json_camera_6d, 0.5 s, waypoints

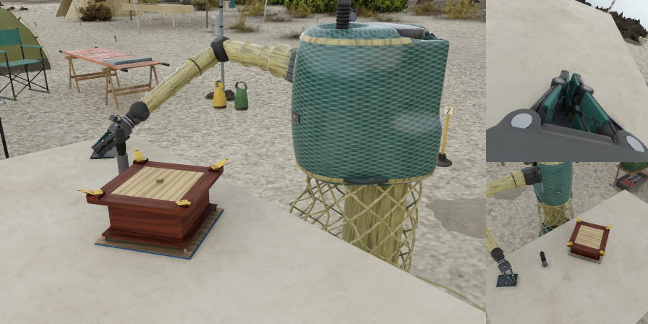R -588 -51 1832, -65 70 -28, -62 -29 73, 6. Base. Camera 661, -1 -93 -37
{"arm": {"position": [-0.588, -0.051, 1.832], "rotation": [-0.431, -0.650, -0.626, -0.625, -0.286, 0.727], "gripper": 0.006}, "base": [0.000, 0.000, 0.000]}

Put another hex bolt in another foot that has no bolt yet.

{"arm": {"position": [-0.587, -0.058, 1.829], "rotation": [-0.433, -0.650, -0.624, -0.625, -0.283, 0.728], "gripper": 0.000}, "base": [0.000, 0.000, 0.000]}
